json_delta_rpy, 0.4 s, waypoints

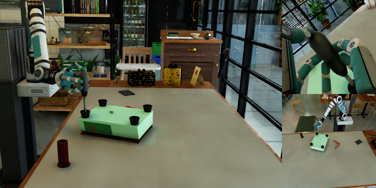R 443 -518 254, 87 -49 0, -3 -5 -100, 57, tips 0 -54 145, 20 -5 145, 19 20 144, -22 17 143, -20 -6 145. Base. Camera 712 -1854 573, -1 96 -27, 100 1 2

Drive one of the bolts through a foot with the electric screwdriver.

{"arm": {"position": {"x": -1.9, "y": 0.1, "z": -3.0}, "grip": 0.27, "thumb": {"thumb_x": -1.0, "thumb_y": 31.2, "thumb_z": -9.2}, "index": {"index_x": -44.1, "index_y": -4.0, "index_z": -35.4}, "middle": {"middle_x": -35.9, "middle_y": -9.8, "middle_z": -19.9}, "ring": {"ring_x": 37.8, "ring_y": -6.4, "ring_z": -18.9}, "little": {"little_x": 43.9, "little_y": -10.3, "little_z": -35.8}}, "base": {"forward": 0.0, "left": -0.2, "turn_left": 0.0}}
